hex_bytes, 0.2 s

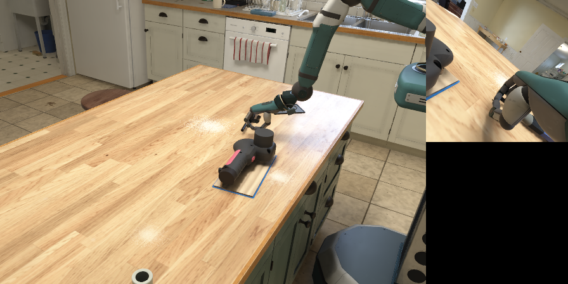R 180 624 1266, -25 97 -4, -93 -23 30, 0, tips 18 39 106, 19 52 107, 7 45 63. Base. Camera 653, 2 47 88, 100 -4 0

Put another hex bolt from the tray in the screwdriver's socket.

8648C283A68E8507E0FFF800800800800800800800800800800800800
